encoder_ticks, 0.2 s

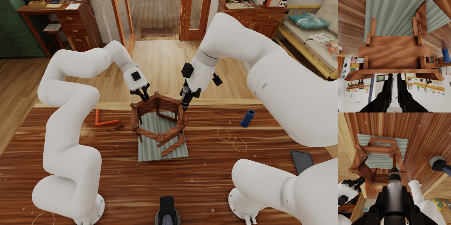R joints -23 -30 37 118 37 88 88, 369 -87 365, -7 34 -94, -98 -17 1, 30. L joints 14 47 -10 64 43 115 40, 533 102 200, -69 -47 -55, 56 -83 1, 10. Camera -84 -3 804, 64 -2 -77, -4 -100 0
1790,1711,2464,3390,2474,3046,3051,30,2210,2584,1930,2773,2540,3360,2498,10

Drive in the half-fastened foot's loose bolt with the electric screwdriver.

1791,1708,2466,3402,2476,3038,3048,0,2212,2584,1928,2784,2536,3352,2494,11
